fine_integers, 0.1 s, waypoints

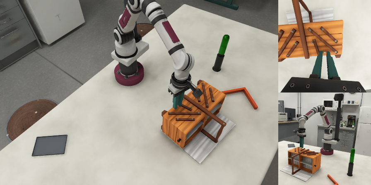R 397 -124 178, 0 0 -100, -29 -96 0, 13. Camera 645 -603 921, -44 45 -78, 77 64 -6
39744,-12438,17834,31054,-4650,-34,1276

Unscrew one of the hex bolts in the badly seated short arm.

39777,-12454,17092,31049,-4570,-22,1276
